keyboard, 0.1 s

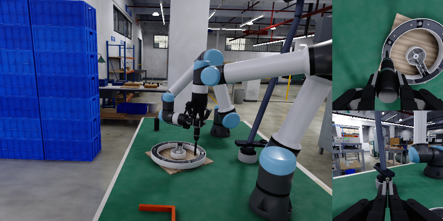R 231 368 1269, 86 0 -51, -51 -1 -86, 2. L 166 294 1028, -1 100 2, -76 -2 65, 29. Camera 542, 1 23 97, 100 -3 0

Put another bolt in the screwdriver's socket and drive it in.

R> x2 L> f1 x29
